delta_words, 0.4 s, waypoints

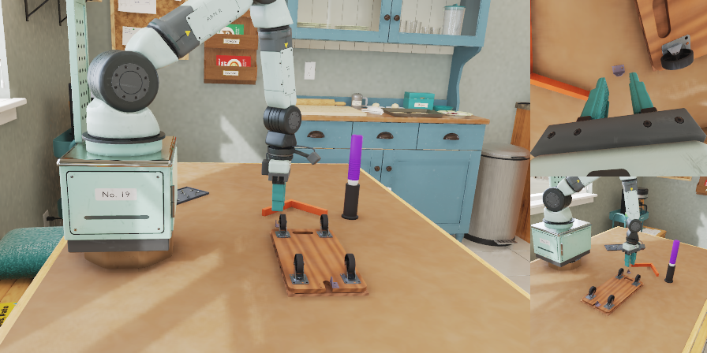R 51 392 1187, 0 100 -1, -12 -1 -99, 34. Camera 453, 1 26 97, 100 -4 0

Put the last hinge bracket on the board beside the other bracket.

R right 1 down 49 away 1 tipaway 0
